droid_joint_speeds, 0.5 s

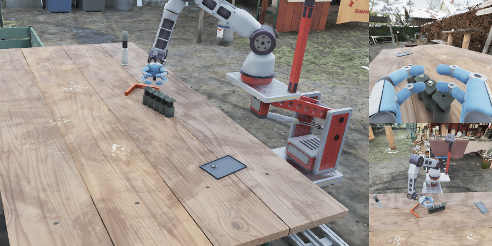R joints 34 56 109 80 86 -75, 822 -62 883, 42 90 -11, 91 -42 0, 20, tips 18 -18 131, 18 18 131, -18 18 131, -18 -18 130. Torso joints 380. Base. Camera 1531 1578 1544, -43 -79 -44, -89 44 7

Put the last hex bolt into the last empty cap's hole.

[0.02, -0.03, 0.01, -0.02, 0.01, 0.02, 0.85, 0.000, 0.003, -0.001, 0.000, 0.000, 0.000, 0.000, -0.002, 0.000, 0.000, 0.000, 0.000, 0.000, 0.000, 0.000, 0.000]
